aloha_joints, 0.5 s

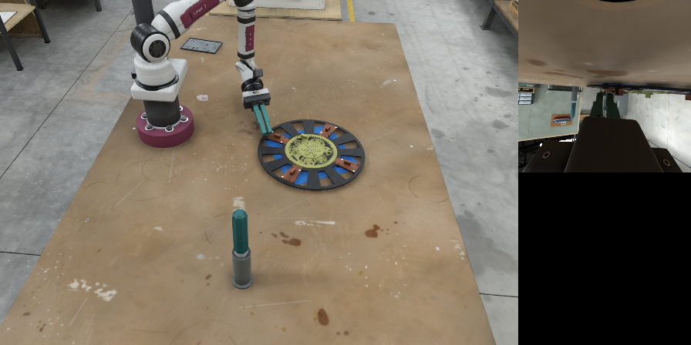R joints -42 63 119 -94 80 -20, 310 -8 791, 35 -86 -37, 93 37 1, 6. Camera 385 -996 1563, -7 72 -69, 100 10 0
[-0.730, 1.097, 2.076, -1.637, 1.402, -0.354, 0.08]

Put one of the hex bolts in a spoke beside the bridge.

[-0.730, 1.117, 2.064, -1.640, 1.397, -0.343, 0.00]
